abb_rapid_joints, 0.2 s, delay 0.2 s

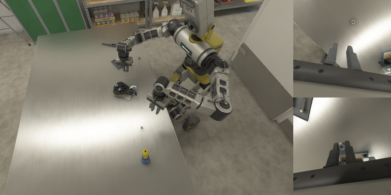R joints 58 37 -46 100 -113 115 -3, 455 -210 846, -1 0 -100, -77 64 0, 15. L joints 99 51 -87 105 -92 96 -104, 463 231 931, 16 7 -98, 38 -93 0, 23. Torso joints 306. Base. Camera 715 603 1743, -26 -49 -83, -88 48 0
T_ROB_R: MoveAbsJ [57.6,37.5,-45.8,100.2,-113.1,115.4,-2.6], vmax, fine, tool0;
T_ROB_R: g_MoveTo 15.3;
T_ROB_L: MoveAbsJ [98.8,50.7,-86.5,105.4,-91.8,96.1,-103.7], vmax, fine, tool0;
T_ROB_L: g_MoveTo 23.4;
Set_torso [305.5];
Set_base [0.0,0.0,0.0];

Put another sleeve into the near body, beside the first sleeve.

T_ROB_R: MoveAbsJ [70.3,22.7,-58.3,81.9,-112.8,109.7,23.0], vmax, fine, tool0;
T_ROB_R: g_MoveTo 0.0;
T_ROB_L: MoveAbsJ [98.7,50.8,-86.5,105.4,-91.8,95.9,-103.7], vmax, fine, tool0;
